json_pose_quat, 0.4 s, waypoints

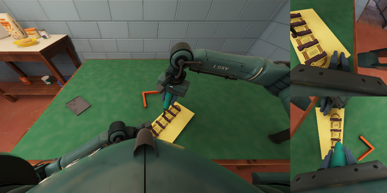R 390 -105 175, 1 0 -100, 51 86 1, 35. L 249 -61 33, 0 -77 -64, -100 0 0, 10. Base. Head 0 48. Camera 108 0 515, 67 0 -74, 0 -100 0
{"right": {"position": [0.390, -0.105, 0.175], "rotation": [0.003, 0.262, 0.965, 0.003], "gripper": 0.035}, "left": {"position": [0.249, -0.061, 0.033], "rotation": [0.299, 0.638, -0.643, 0.300], "gripper": 0.010}, "base": [0.000, 0.000, 0.000], "head": [-0.001, 0.836]}

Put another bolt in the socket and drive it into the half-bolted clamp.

{"right": {"position": [0.391, -0.105, 0.167], "gripper": 0.001}, "left": {"position": [0.249, -0.061, 0.031]}, "head": [-0.004, 0.835]}
